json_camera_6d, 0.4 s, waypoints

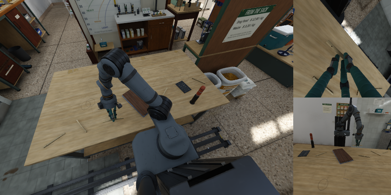R -255 161 749, -2 82 57, 28 56 -78, 18. Base. Camera 807, 0 -56 -83
{"arm": {"position": [-0.255, 0.161, 0.749], "rotation": [0.961, -0.140, 0.239, 0.276, 0.558, -0.782], "gripper": 0.018}, "base": [0.000, 0.000, 0.000]}

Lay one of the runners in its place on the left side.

{"arm": {"position": [-0.193, 0.142, 0.695], "rotation": [0.987, 0.074, 0.143, 0.144, -0.016, -0.989], "gripper": 0.014}, "base": [0.000, 0.000, 0.000]}
